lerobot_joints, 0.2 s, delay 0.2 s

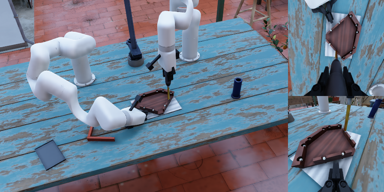R joints -45 74 65 107 -11 58 -106, 480 -81 31, -48 71 -52, 83 56 0, 0. L joints 31 -3 5 125 0 57 136, 423 69 199, 1 1 -100, -98 -17 -1, 33. Camera 1536 -289 1113, -73 15 -67, 27 96 -7
{"right_j1.pos": -45.1, "right_j2.pos": 73.6, "right_j3.pos": 64.6, "right_j4.pos": 107.3, "right_j5.pos": -11.2, "right_j6.pos": 58.0, "right_j7.pos": -106.2, "right_grip.pos": 0, "left_j1.pos": 31.0, "left_j2.pos": -2.6, "left_j3.pos": 4.9, "left_j4.pos": 125.0, "left_j5.pos": -0.3, "left_j6.pos": 57.4, "left_j7.pos": 136.1, "left_grip.pos": 37}

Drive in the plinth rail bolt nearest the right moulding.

{"right_j1.pos": -44.7, "right_j2.pos": 73.8, "right_j3.pos": 63.6, "right_j4.pos": 107.5, "right_j5.pos": -11.8, "right_j6.pos": 57.1, "right_j7.pos": -106.3, "right_grip.pos": 0, "left_j1.pos": 30.9, "left_j2.pos": -2.8, "left_j3.pos": 4.9, "left_j4.pos": 126.0, "left_j5.pos": -0.3, "left_j6.pos": 56.5, "left_j7.pos": 136.1, "left_grip.pos": 0}
